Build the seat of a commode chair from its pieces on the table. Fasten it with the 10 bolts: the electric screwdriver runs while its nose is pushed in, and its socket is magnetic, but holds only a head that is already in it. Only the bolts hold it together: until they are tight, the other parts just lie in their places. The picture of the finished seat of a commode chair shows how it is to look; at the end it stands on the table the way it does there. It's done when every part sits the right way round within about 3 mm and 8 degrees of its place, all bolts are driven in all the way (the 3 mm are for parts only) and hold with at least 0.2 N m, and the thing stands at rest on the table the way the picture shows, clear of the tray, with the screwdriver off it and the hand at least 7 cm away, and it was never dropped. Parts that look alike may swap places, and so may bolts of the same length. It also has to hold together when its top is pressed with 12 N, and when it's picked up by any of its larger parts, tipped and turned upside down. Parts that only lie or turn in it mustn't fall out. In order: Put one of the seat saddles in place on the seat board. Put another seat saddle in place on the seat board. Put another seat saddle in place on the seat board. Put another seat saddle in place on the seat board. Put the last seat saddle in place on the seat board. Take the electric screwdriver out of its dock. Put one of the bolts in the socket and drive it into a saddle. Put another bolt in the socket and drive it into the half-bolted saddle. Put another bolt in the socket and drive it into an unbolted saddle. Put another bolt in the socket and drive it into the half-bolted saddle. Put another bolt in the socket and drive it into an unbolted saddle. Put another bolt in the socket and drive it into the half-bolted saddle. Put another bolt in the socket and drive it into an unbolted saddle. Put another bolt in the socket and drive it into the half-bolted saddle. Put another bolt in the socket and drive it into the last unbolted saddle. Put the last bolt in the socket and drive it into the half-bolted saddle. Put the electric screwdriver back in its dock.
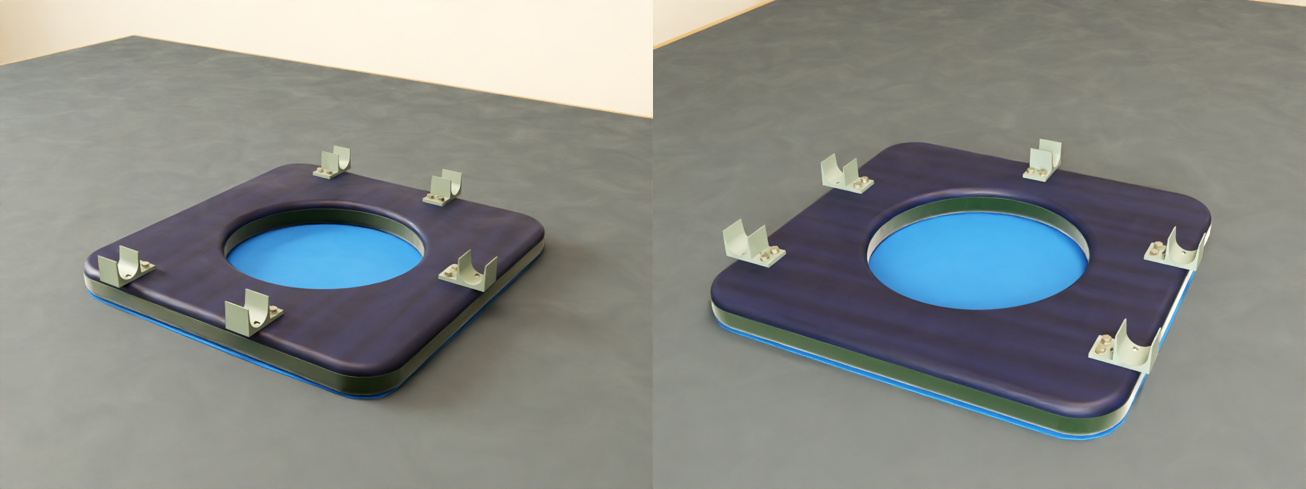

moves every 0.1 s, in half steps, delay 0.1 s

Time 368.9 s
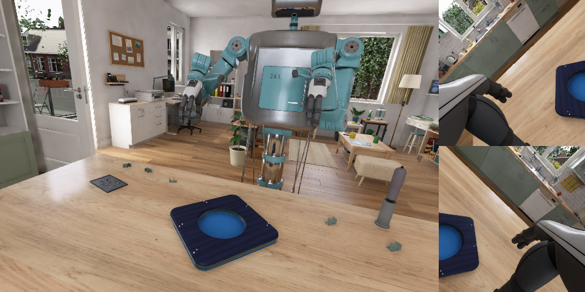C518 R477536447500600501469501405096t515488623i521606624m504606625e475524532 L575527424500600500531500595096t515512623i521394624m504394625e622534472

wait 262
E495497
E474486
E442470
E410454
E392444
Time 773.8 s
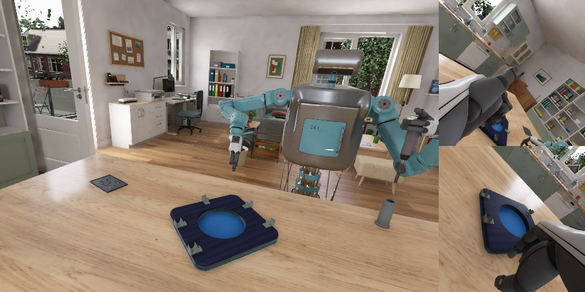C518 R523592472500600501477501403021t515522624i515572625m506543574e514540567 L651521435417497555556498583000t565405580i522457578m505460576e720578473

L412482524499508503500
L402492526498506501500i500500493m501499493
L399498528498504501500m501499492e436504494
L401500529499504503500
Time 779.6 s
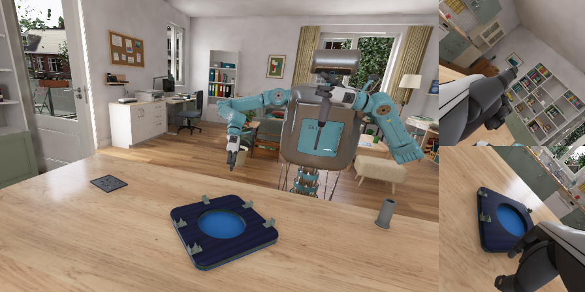C518 R516592471500600501477501403021t515522624i515572625m506543574e507540567 L582503453434491574574503567000t566405580i522463575m505467571e684556452

B516464501
B518459501
B521454500
B523449500
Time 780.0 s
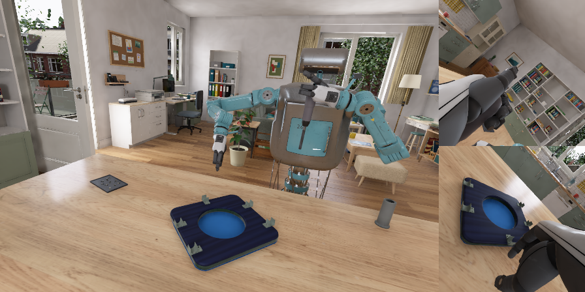C518 R500592470500600501477501403021t515522624i515572625m506543574e487540564 L566503451434491574574503567000t566405580i522463575m505467571e665556450

B524445501
B525442501
B527439501
B528437500
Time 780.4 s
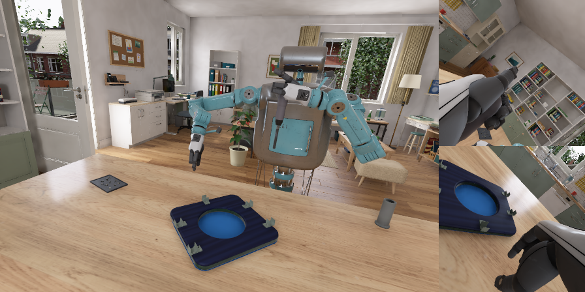C518 R470592466500600501478501403021t515522624i515572625m506543574e460540561 L536503448433491574574503567000t566405580i522463575m505467571e638556448

B529435500
B529435501
B529435501
B529435501
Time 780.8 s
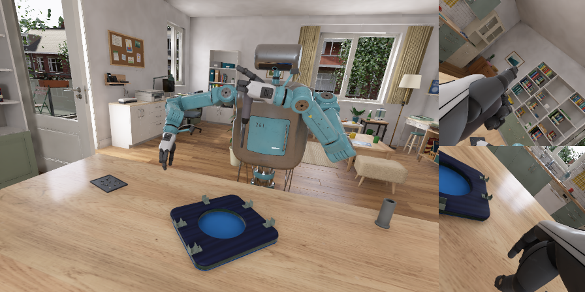C518 R442592463500600501478501402021t515522624i515572625m506543574e429540558 L508503445433491574574503567000t566405580i522463575m505467571e607556445

B528436500
B527439500
B526442501
B525445501
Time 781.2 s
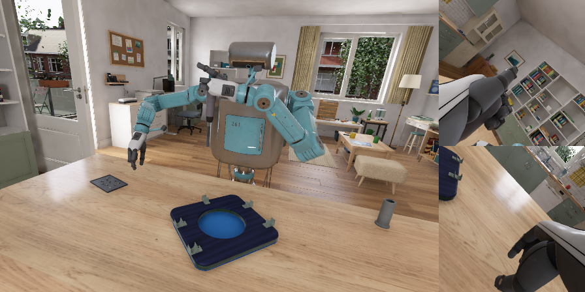C518 R412592460500600501478501402021t515522624i515572625m506543574e399540555 L478503442433491574574503567000t566405580i522463575m505467571e578556442

B523449501
B520454500
B518459500
B516464500
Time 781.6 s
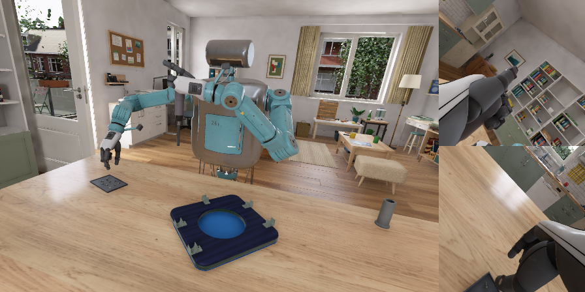C518 R389592457500600501478501402021t515522624i515572625m506543574e377540552 L455503439433491574574503567000t566405580i522463575m505467571e555556439

B514470501
B511476500
B508482500
B504489500
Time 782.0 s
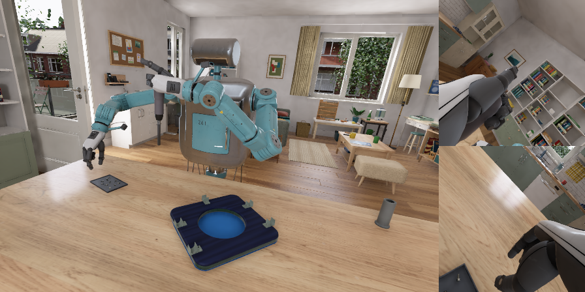C518 R375592455500600501478501402021t515522624i515572625m506543574e365540551 L441503437433491574574503567000t566405580i521463575m505467571e543556438

L503498501
hold
hold
hold
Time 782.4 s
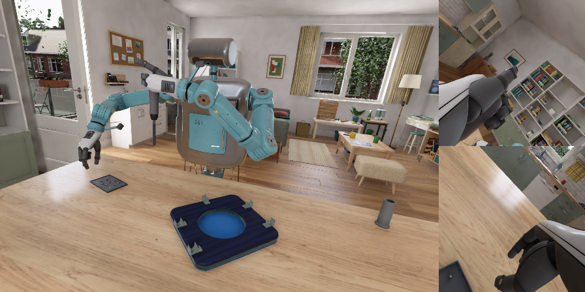C518 R374592455500600501478501402021t515522624i515572625m506543574e364540551 L440503438433491574574503567000t566405580i521463575m505467571e543556438

hold
hold
hold
hold
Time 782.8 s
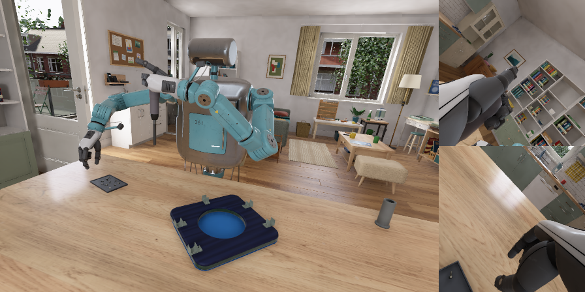C518 R374592455500600501478501402021t515522624i515572625m506543574e364540551 L440503438433491574574503567000t566405580i521463575m505467571e543556438

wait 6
Li500499499m500498500
Li500499498m500498498
Li500499497
Li500499495
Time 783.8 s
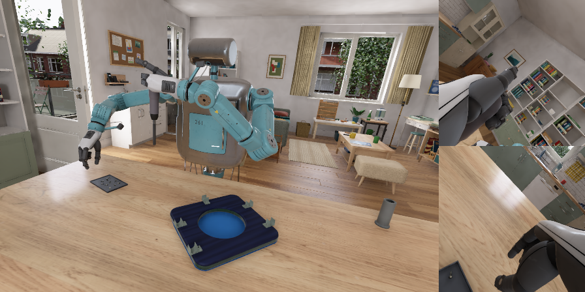C518 R374592455500600501478501402021t515522624i515572625m506543574e364540551 L440503438433491574574503567000t566405580i521462576m505466573e542556438

hold
Li501499490m501498489
hold
hold
Lm500497491
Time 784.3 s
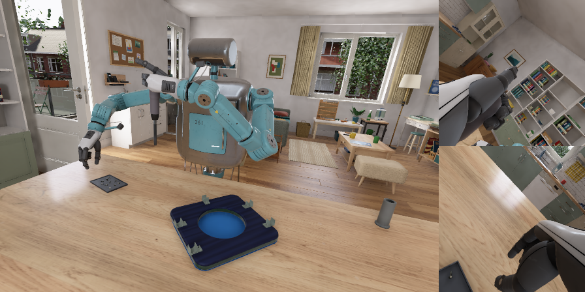C518 R374592455500600501478501402021t515522624i515572625m506543574e364540551 L440503438433491574574503567000t566405580i522464573m505468569e542556438

Li500499492
hold
Lm501497491
Li500498492
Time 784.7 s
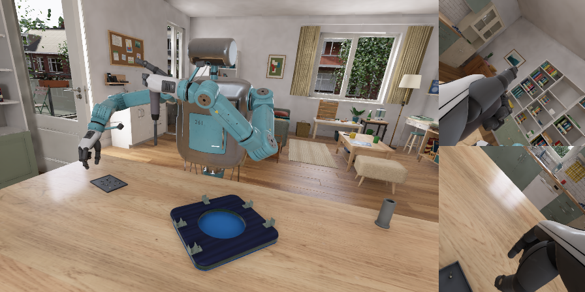C518 R374592455500600501478501402021t515522624i515572625m506543574e364540551 L440503438433491574574503567000t566405580i521464573m505468568e542556438

hold
hold
Li501498492m500496492
hold
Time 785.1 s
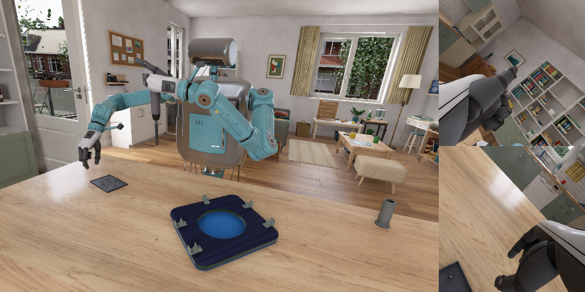C518 R374592455500600501478501402021t515522624i515572625m506543574e364540551 L440503438433491574574503567000t566405579i521465572m505469567e542556438

Lm500496492
Li500498492
hold
Lm501496492
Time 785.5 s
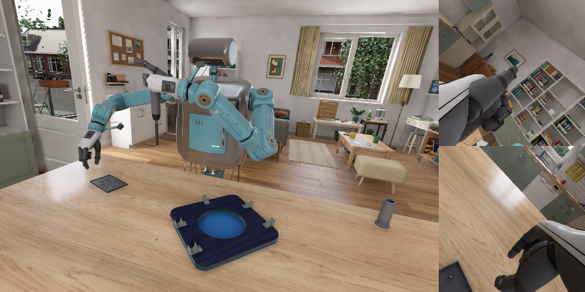C518 R374592455500600501478501402021t515522624i515572625m506543574e364540551 L440503438433491574574503567000t566405579i522465571m505469566e542556438

hold
hold
Lm500496492
hold
hold
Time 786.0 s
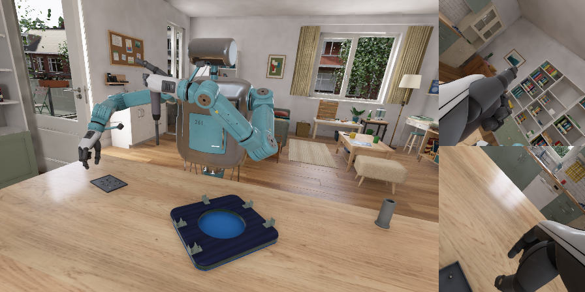C518 R374592455500600501478501402021t515522624i515572625m506543574e364540551 L440503438433491574574503567000t566405579i522466571m505470566e542556438

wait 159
Rt500499500i499502500
Rt500493501i499509501
Rt500481502i499520502
Rt501474500i501524500
Rt501474497i501523497
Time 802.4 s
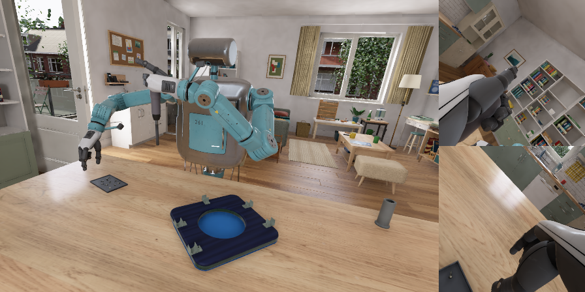C518 R374592455500600501478501402049t515504626i514592627m506543574e364540551 L440503438433491574574503567000t566405579i522466571m505470566e542556438

hold
Rt500492498
hold
hold
hold
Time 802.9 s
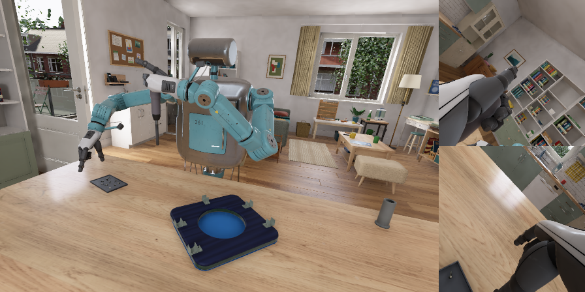C518 R374592455500600501478501402071t515488623i515606624m506543574e364540551 L440503438433491574574503567000t566405579i522466571m505470566e542556438

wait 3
Rt500501501i500494502
R492504497499498498500t500507502i500487502
R481510491498496496500t500512501i500484498
R466520487497492493500t500512501i500489496
R453532483497486488500t500510500i500491489
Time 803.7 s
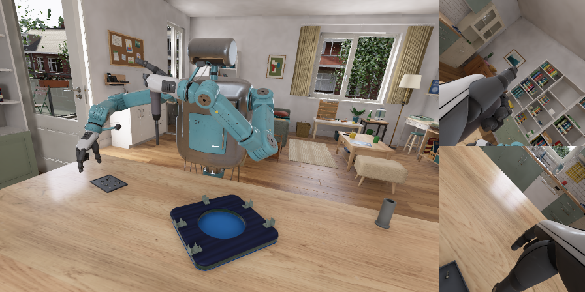C518 R370594454503600500481500402053t515497624i515588623m506543574e364541550 L440503438433491574574503567000t566405579i522466571m505470566e542556438

R453544497497480484500i501489484
R461552515496478480500i501489487
R479552542494480481500t500500497i501490494
R499550562495480483500t500504493i501491499
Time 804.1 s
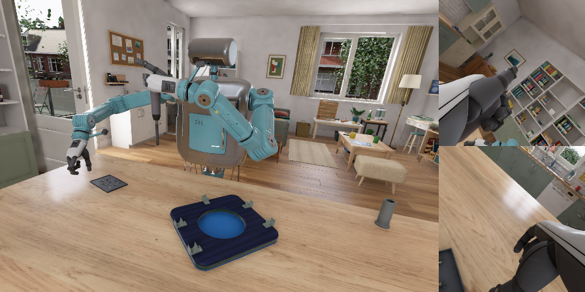C518 R363605456517599498496499400039t515504624i516574608m506543574e365542551 L440503437433491574574503567000t566405579i522466571m505470566e542556438

R518546571498484486500t501511485i502488500
R527542567499488487500t501511484i502488500
R527540551499490492500t500509488i500495500
R521536532500494496500t500508495i500495500
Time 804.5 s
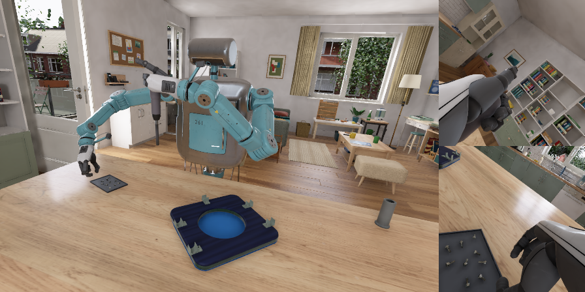C518 R368615471525597499506497400019t516518607i518561608m506543574e365538558 L440503438433491574574503567000t566405579i522466571m505470566e542556438

R514528516t501510499
R507520506t501511500
R503512503t501512500
R503504501t500505499i500498499
